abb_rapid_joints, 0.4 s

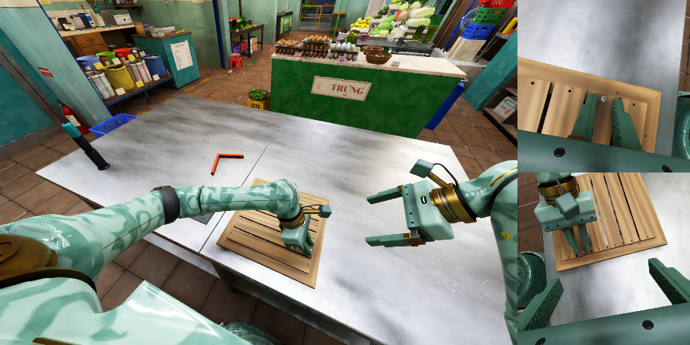R joints 43 27 -19 113 125 -134 12, 460 -137 192, 1 59 -81, 100 -3 -1, 110. L joints 54 24 -69 104 89 -84 4, 403 -25 42, -6 -51 -86, -100 -1 8, 20. Torso joints 284. Base. Head 23 46. Camera 162 32 561, 64 27 -72, 39 -92 0
T_ROB_R: MoveAbsJ [43.5,27.2,-18.5,113.0,124.5,-133.9,12.0], vmax, fine, tool0;
T_ROB_R: g_MoveTo 109.7;
T_ROB_L: MoveAbsJ [53.6,23.8,-68.8,104.3,88.6,-84.1,3.7], vmax, fine, tool0;
T_ROB_L: g_MoveTo 19.9;
Set_torso [284.5];
Set_base [0.0,0.0,0.0];
Set_head [23.1,45.6];

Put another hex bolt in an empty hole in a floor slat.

T_ROB_L: MoveAbsJ [55.0,24.2,-68.7,105.6,90.0,-85.3,5.5], vmax, fine, tool0;
T_ROB_L: g_MoveTo 21.2;
Set_base [0.0,-0.1,0.0];
Set_head [23.3,45.6];
